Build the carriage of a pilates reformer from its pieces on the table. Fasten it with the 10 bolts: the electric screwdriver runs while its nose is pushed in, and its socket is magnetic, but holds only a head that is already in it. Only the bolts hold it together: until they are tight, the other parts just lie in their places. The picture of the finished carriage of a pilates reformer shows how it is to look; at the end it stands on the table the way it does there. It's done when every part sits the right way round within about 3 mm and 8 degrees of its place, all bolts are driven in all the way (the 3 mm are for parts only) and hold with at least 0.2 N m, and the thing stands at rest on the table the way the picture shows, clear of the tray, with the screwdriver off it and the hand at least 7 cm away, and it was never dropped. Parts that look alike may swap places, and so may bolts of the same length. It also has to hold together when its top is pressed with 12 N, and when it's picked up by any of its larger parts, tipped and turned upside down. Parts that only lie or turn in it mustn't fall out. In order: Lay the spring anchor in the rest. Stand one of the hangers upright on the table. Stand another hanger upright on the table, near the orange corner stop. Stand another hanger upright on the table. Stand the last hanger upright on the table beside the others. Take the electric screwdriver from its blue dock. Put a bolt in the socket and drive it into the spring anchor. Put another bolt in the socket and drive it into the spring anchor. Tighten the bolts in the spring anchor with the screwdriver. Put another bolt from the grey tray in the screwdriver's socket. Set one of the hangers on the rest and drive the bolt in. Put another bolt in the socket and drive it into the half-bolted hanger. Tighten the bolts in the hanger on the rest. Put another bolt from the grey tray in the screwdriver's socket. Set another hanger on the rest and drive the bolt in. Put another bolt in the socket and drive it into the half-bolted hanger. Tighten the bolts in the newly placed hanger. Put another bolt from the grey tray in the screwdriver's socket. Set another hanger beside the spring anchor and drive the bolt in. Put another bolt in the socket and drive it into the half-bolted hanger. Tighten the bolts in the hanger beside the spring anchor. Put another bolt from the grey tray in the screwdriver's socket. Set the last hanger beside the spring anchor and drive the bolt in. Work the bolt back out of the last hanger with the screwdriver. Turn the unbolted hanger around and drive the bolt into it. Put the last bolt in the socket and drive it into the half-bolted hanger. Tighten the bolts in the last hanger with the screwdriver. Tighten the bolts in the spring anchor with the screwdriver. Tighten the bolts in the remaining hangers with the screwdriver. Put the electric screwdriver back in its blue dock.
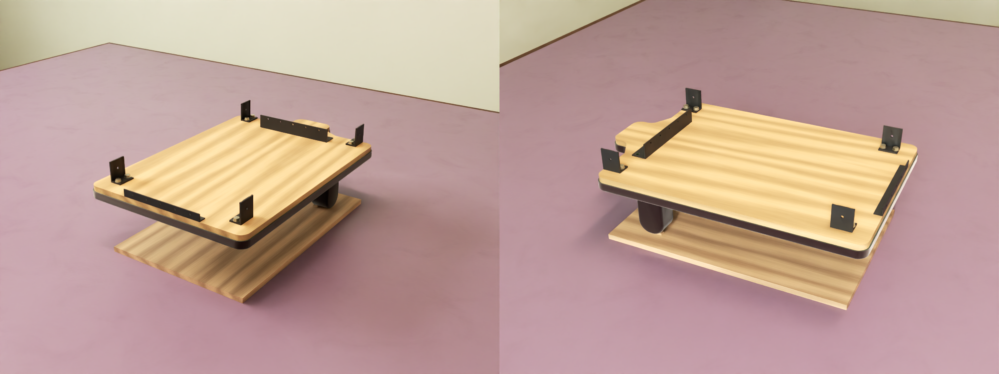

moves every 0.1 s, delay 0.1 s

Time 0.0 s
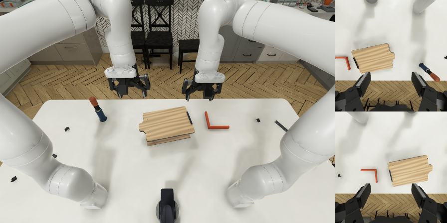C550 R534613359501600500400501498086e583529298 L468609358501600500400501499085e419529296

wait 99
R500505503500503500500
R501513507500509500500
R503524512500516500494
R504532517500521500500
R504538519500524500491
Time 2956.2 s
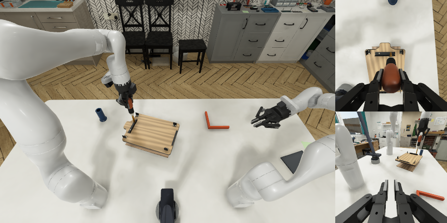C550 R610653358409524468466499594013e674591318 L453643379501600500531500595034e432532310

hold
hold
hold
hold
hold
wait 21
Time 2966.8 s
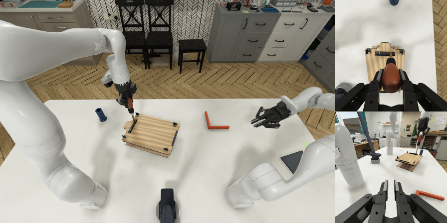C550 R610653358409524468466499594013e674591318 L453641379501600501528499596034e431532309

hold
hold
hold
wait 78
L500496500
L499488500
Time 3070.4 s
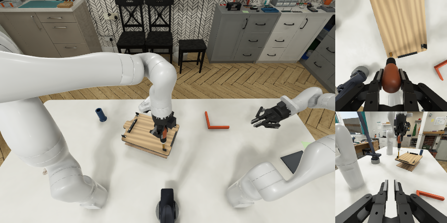C550 R610653358409524468466499594013e674591318 L496642336501600500557499582034e435530297

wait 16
L500500500
L500505500
L500508500
hold
L499504500
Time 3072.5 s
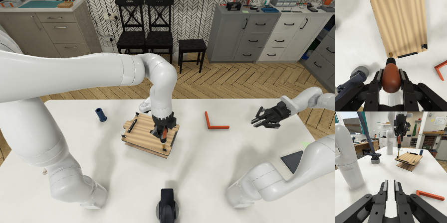C550 R610653358409524468466499594013e674591318 L496643336501600500557500582034e436530297

L500501500
L500498500
L500497500
hold
L500498500
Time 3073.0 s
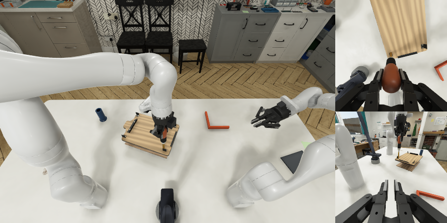C550 R610653358409524468466499594013e674591318 L496643336501600500557500582034e436530297

hold
hold
hold
L500499500
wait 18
L500499500500499499500
L500499500500497499500
L500499500500496500500
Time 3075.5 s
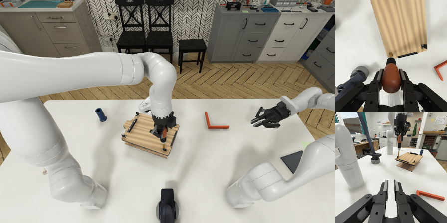C550 R610653358409524468466499594013e674591318 L496642336501600500556499583034e435530297

L500498500500496500500
L500497500500497500500
L500496500500500500500
L500495500500502500500
L500495500500500500500
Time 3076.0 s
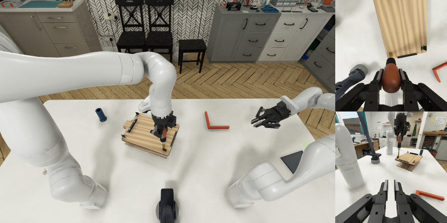C550 R610653358409524468466499594013e674591318 L496641336501600500553499585034e435530297

L500497500500497500500
L500498500
hold
hold
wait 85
L500496500
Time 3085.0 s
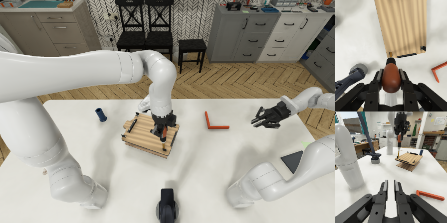C550 R610653358409524468466499594013e674591318 L496641336501600500551499586034e435530297

L500489500
L500480500
L499475501
L492475506
L479481515
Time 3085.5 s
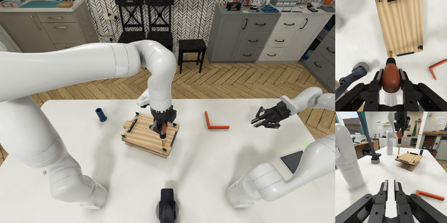C550 R610653358409524468466499594013e674591318 L496634336501600500551499586034e432530295

L467488523
L460494526
L456495527
L455497528
L456496529
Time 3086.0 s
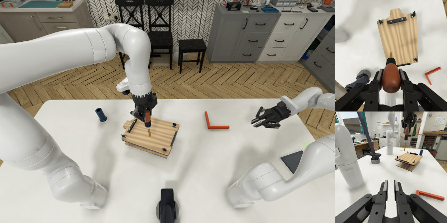C550 R610653358408524468466499594013e674591318 L479628347502600500551500586034e425529293

L456496529
L455495528
L454497529
L453499528
L453500527
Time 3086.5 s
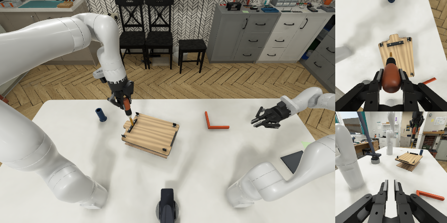C550 R610653358409524468466499594013e674591318 L452626364502600500551499586034e423529293

L454500527
L454500529
L454500530e509504523
L455502530
L456503530
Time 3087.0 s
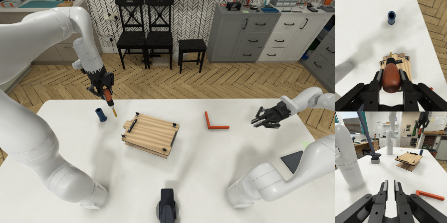C550 R610653358409524468466499594013e674591318 L428626380502600500551499586034e425530302

L455503529
L454502529
L454503528
L456506527
L462510524
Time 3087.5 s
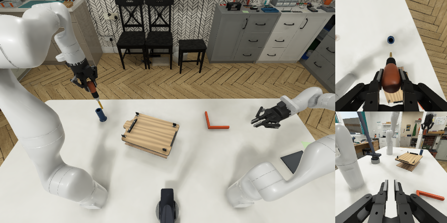C550 R610653358409524468466499594013e674591318 L403628395502600500551500586034e426534320

L472514519
L486517510
L497518503
L501517500
L501516500
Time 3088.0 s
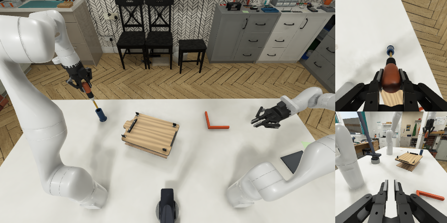C550 R610653358409524468466499594013e674591318 L394637402501600500551499586034e423539331

L500518499
L500521499
L500523500
L501525500
L501527499
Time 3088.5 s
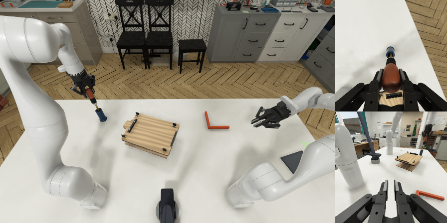C550 R610653358409524468466499594013e674591318 L394649401501600500551500586034e423540334

L501525499
L500521499
L500514500
L500508500
L500505500
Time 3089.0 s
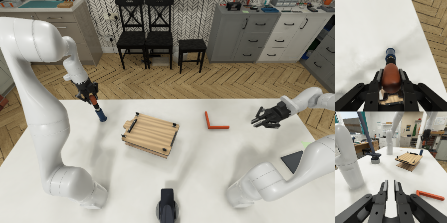C550 R610653358409524468466499594013e674591318 L394660401501600500551499586034e423543338

L499503500
L499504500
L500503500
L500502500
L500501501
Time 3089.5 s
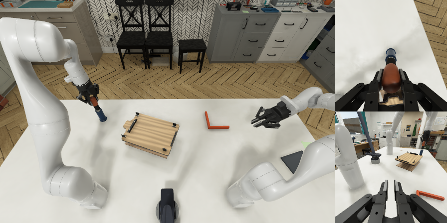C550 R610653358409524468466499594013e674591318 L394662401501600500551499586034e423544340

hold
hold
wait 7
L500501501501500500536
hold
hold
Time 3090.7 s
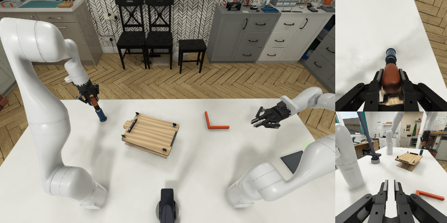C550 R610653358409524468466499594013e674591318 L394662401501600500551500586038e423544340

L500501499
hold
hold
L500497500
L500489499
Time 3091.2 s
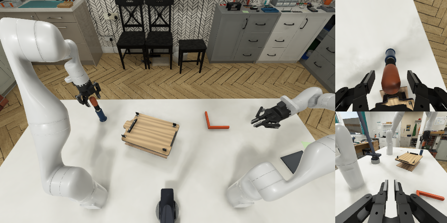C550 R610653358409524468466499594013e674591318 L394663401501600500551499586070e422544340

L500478500
L499467500
L499462499
L499460499
L501464500
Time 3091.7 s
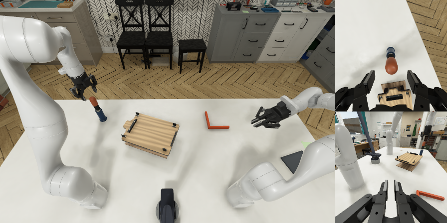C550 R610653358409524468466499594013e674591318 L393648401501600501551499586070e422540334

L500471501
L500480500
L500490500
hold
hold
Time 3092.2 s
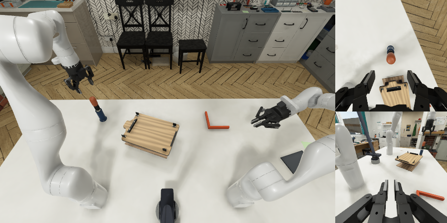C550 R610653358409524468466499594013e674591318 L393636401501600501551499586070e422538330

L500501500
hold
hold
hold
hold
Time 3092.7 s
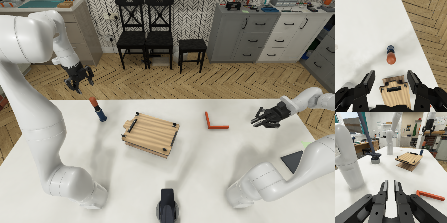C550 R610653358409524468466499594013e674591318 L393636401501600500551499586070e422539330

hold
hold
hold
hold
hold
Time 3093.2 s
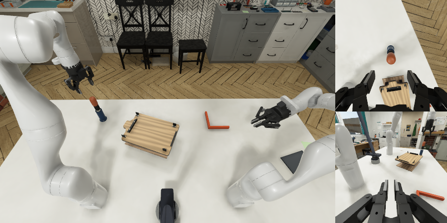C550 R610653358409524468466499594013e674591318 L393636401501600500551499586070e422539330

done
